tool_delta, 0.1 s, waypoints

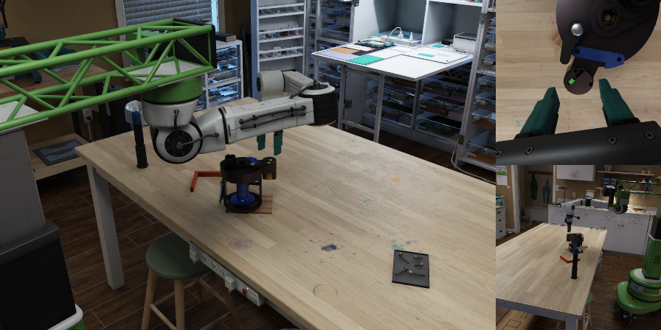R 56 697 1535, 0 100 -1, -77 0 64, 56. Base. Camera 896, -1 44 90, 100 2 0

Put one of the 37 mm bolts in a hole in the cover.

R501500495500499500500 B500501500
